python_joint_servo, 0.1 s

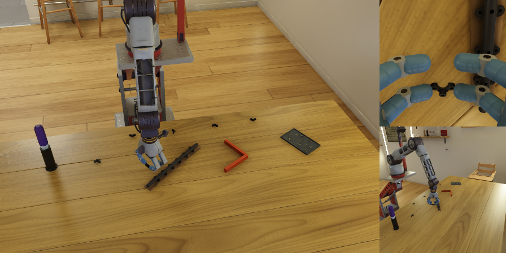R joints 5 60 99 -2 27 -38, 744 -52 39, -9 -1 -100, 82 57 -8, 22, tips 18 -19 131, 18 19 131, -18 19 131, -18 -20 131. Torso joints 531. Base. Camera 1806 -132 1125, -75 17 -64, 21 98 1
arm.servo_j([0.089, 1.053, 1.721, -0.034, 0.466, -0.669])
arm.gripper.move(0.022)
arm.move_thumb(0.018, -0.019, 0.131)
arm.move_index(0.018, 0.019, 0.131)
arm.move_middle(-0.018, 0.019, 0.131)
arm.move_ring(-0.018, -0.020, 0.131)
torso.move(0.531)
base.move(0.000, 0.000, 0.000)

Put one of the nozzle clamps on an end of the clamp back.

arm.servo_j([0.025, 1.067, 1.707, -0.203, 0.347, -0.513])
arm.move_middle(-0.018, 0.013, 0.128)
arm.move_ring(-0.018, -0.013, 0.127)
